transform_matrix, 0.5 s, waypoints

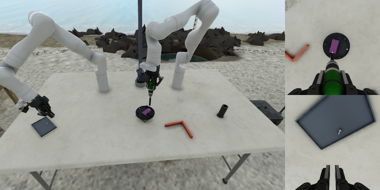R 426 -605 91, -1 34 -94, -97 -22 -7, 10. L 414 27 271, 0 -1 -100, -57 -82 1, 30. Camera 1085 -98 741, -78 9 -62, 9 100 2
right matrix: 0.236 -0.972 -0.008 0.426 -0.911 -0.224 0.345 -0.605 -0.337 -0.074 -0.939 0.091; gripper: 0.010
left matrix: 0.820 -0.572 0.001 0.414 -0.572 -0.820 -0.012 0.027 0.008 0.009 -1.000 0.271; gripper: 0.030

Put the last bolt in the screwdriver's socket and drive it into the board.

right matrix: -0.013 -1.000 0.007 0.427 -0.961 0.015 0.275 -0.649 -0.275 -0.003 -0.961 0.053
left matrix: 0.821 -0.572 0.001 0.414 -0.571 -0.821 -0.012 0.027 0.007 0.009 -1.000 0.272; gripper: 0.000
